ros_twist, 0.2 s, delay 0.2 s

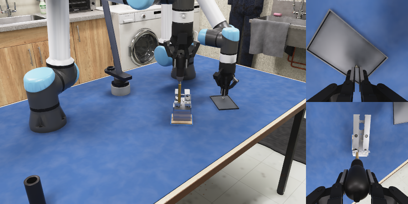R 438 -19 274, -4 3 -100, 71 71 -1, 35. L 423 319 49, 0 0 -100, -100 -5 0, 7. Camera 1119 -760 592, -68 59 -44, 66 75 -1

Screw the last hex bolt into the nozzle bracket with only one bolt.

right_twist: {linear: {x: 0.000, y: 0.000, z: 0.000}, angular: {x: 0.00, y: 0.00, z: 0.00}}
right_gripper: {position: 0.000}
left_twist: {linear: {x: -0.002, y: 0.004, z: 0.005}, angular: {x: 0.00, y: 0.00, z: 0.63}}
left_gripper: {position: 0.009}
